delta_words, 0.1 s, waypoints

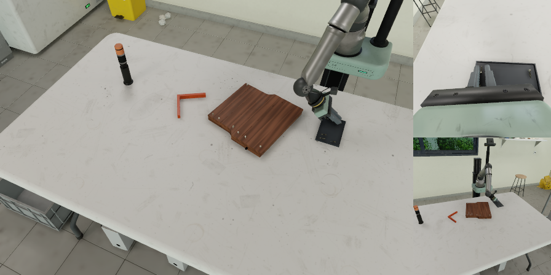R 520 1066 959, 73 64 -21, -28 0 -96, 12. Base. Camera 1849, -2 77 63, 100 3 0

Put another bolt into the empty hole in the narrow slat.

R down 4 tipleft 1 close 12 B500500500
